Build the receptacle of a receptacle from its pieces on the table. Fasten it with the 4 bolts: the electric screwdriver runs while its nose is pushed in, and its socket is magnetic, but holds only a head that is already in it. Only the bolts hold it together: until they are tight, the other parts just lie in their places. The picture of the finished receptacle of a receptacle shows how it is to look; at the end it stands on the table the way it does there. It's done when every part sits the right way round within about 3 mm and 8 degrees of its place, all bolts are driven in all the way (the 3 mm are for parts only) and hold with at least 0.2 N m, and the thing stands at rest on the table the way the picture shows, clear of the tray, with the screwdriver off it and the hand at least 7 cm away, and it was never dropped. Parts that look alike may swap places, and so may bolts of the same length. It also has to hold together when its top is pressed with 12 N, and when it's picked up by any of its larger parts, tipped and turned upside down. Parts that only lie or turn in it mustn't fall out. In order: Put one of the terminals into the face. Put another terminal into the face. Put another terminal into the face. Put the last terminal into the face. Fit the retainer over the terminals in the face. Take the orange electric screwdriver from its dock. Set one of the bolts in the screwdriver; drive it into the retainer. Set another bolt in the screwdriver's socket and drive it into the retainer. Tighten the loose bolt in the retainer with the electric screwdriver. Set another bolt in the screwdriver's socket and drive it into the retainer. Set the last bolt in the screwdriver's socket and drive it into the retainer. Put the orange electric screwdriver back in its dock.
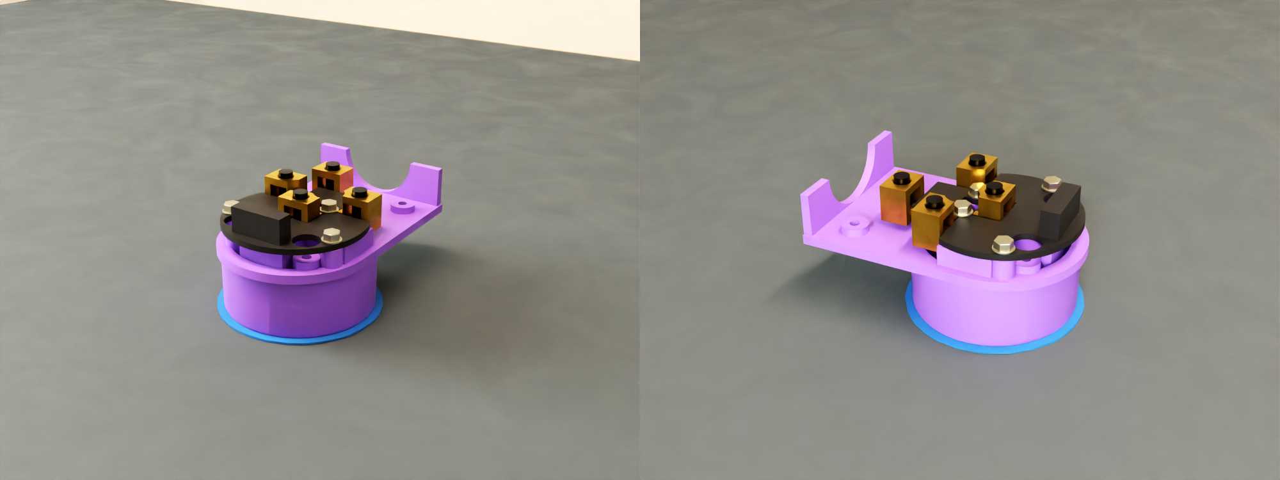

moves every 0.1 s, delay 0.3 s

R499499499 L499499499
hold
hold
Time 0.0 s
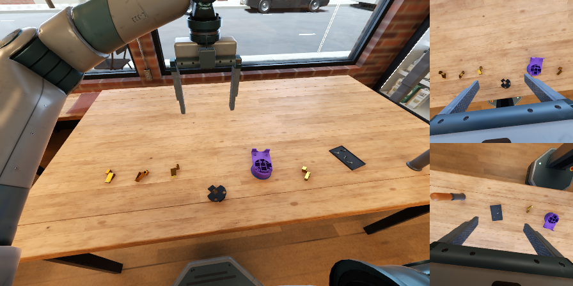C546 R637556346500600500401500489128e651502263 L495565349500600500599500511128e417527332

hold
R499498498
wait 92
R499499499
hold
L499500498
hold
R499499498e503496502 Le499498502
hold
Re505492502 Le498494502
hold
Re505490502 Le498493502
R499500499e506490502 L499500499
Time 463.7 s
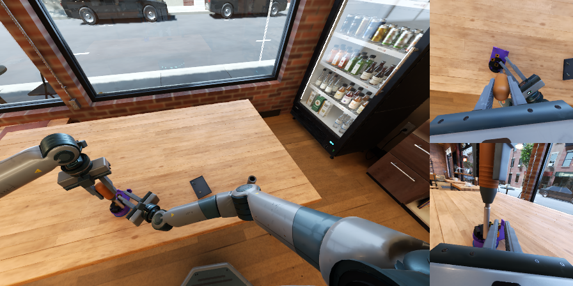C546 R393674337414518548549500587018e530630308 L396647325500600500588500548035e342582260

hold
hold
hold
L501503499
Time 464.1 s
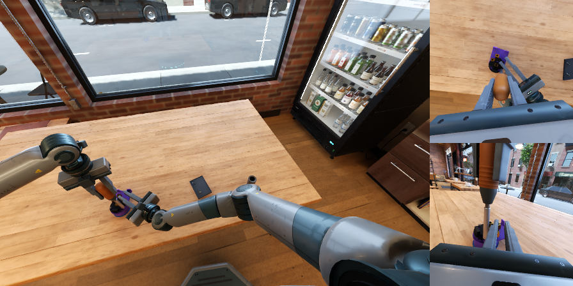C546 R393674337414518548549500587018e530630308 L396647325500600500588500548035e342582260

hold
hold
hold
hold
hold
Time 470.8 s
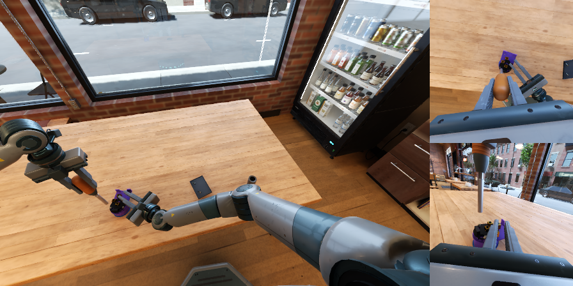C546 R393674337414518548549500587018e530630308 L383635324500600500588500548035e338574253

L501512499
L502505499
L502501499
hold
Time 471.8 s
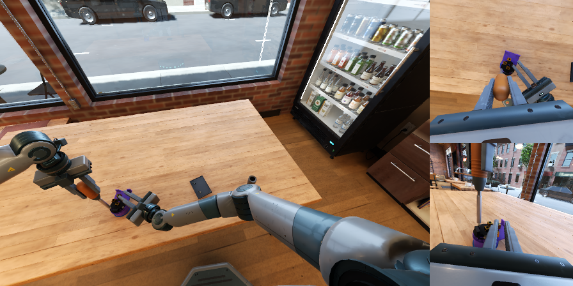C546 R393674337414518548549500587018e530630308 L382643324500600501588500548035e338577251

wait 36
L501499499
L501501500
L501504500
L502506500
L501507499
L501506499
L501506499
L501504499
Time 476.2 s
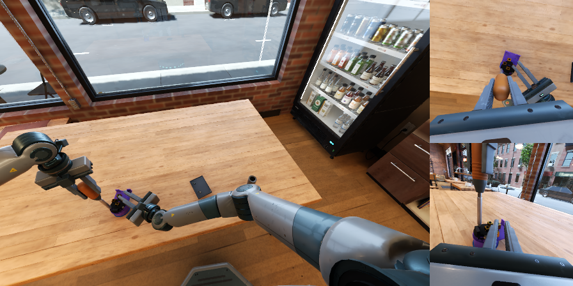C546 R393674337414518548549500587018e530630308 L382645324500600500588500548035e338577251

L501501499
L501501499
L501502499
L501503499
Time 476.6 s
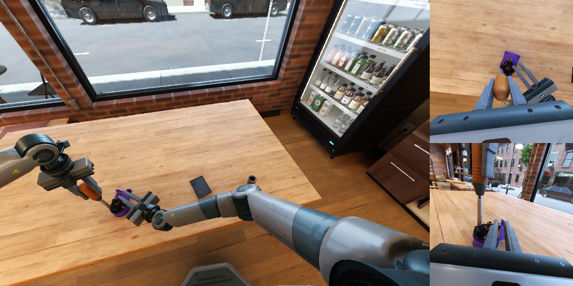C546 R393674337414518548549500587018e530631308 L382646324500600500588500548035e338578251

hold
hold
hold
L501502499
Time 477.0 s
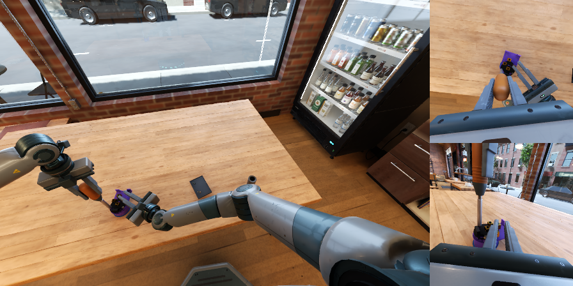C546 R393674337414518548549500587018e530631308 L382646324500600500588500548035e338578251

L501503499
hold
hold
hold
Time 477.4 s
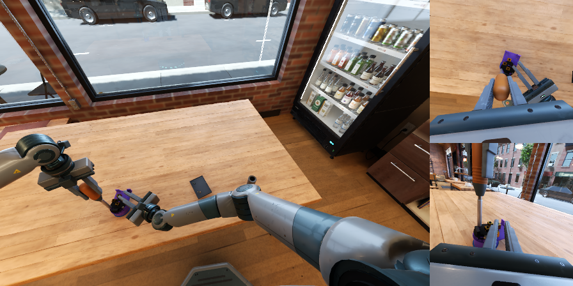C546 R393674337414518548549500587018e530631308 L382647324500600500588500548035e339578251

hold
L501503498
hold
hold
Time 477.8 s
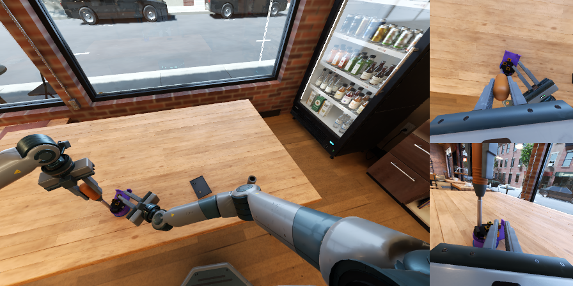C546 R393674337414518548549500587018e530630308 L382647324500600500587500549035e339578252

hold
L501503499
hold
hold
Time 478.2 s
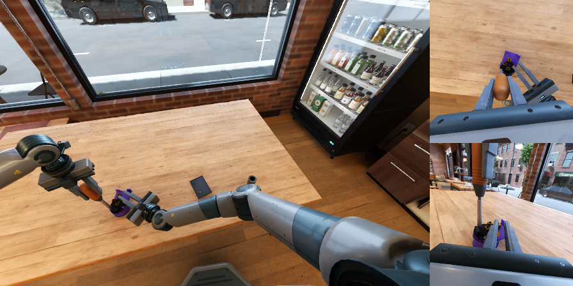C546 R393674337414518548549500587018e530630308 L382647324500600500588500548035e338578251

hold
L501503499
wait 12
Le502508498
hold
hold
hold
L501503499
R501501499
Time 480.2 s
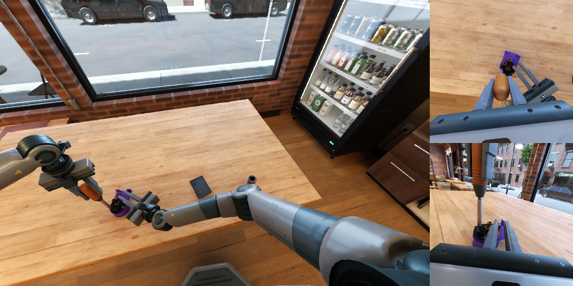C546 R393674337414518548549500587018e530631308 L382647324500600500588500548035e339580251

R501502499
R501504500
R501503500
R501502500 L501502498
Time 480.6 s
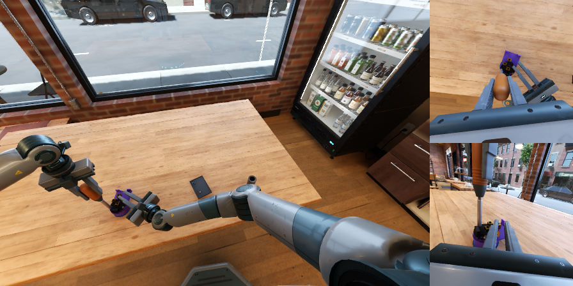C546 R393675337414518548549500587018e530631308 L382647324500600500588500548035e339580251

L501500498
L501496499
L501490499
L501482498
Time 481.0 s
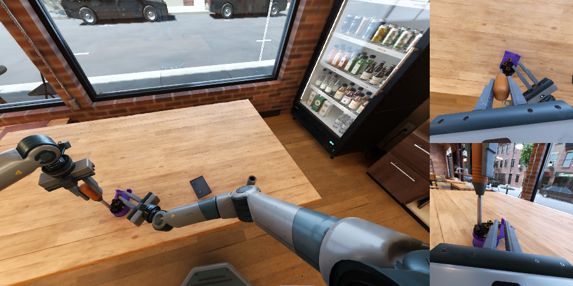C546 R393676337414518548549500587017e529631308 L382647324500600500588500548035e339580251

L501476498
L501471498
R504497498 L501476499
R509492495 L501484500
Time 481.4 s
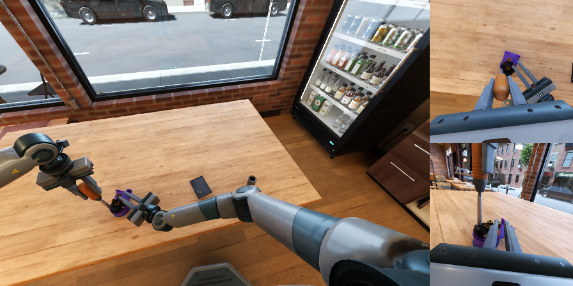C546 R393676337414518548549500587018e530631307 L382644324500600501588500548035e339579251

R515486492
R520479489
R521480489
R516484491
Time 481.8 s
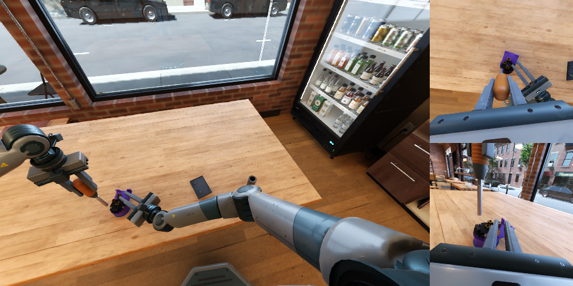C546 R395675336414518548549500587018e531631308 L382638324500600500588500548035e338577251

R510490495
hold
hold
hold
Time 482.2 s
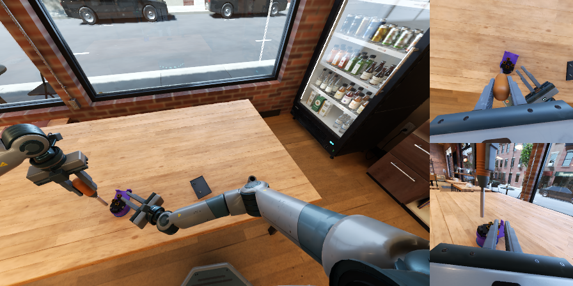C546 R400669333414519548549500587018e538630311 L382638324500600501588500548035e338577251

hold
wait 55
R506499499499500498500
R513500500498500495500
R526500503496499489500
